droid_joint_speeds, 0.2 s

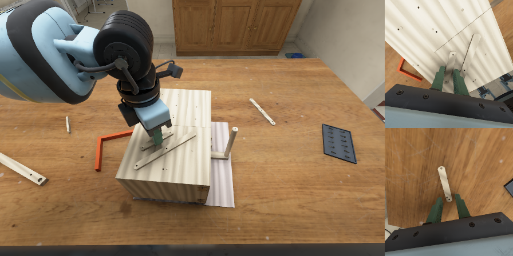R joints 60 106 -60 103 98 -59 58, 318 -614 34, 0 0 -100, 86 51 0, 30. L joints 125 30 -85 114 -83 95 30, 432 87 185, 0 0 -100, -82 -58 0, 22. Torso joints 362. Base. Camera 206 0 496, 62 0 -78, -1 -100 0

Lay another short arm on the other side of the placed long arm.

[0.00, 0.00, 0.00, 0.00, 0.00, 0.00, 0.00, 0.72, 0.14, -0.01, 0.13, -0.06, 0.19, 0.14, -0.02, 0.83, 0.000, 0.000, 0.000, 0.00]
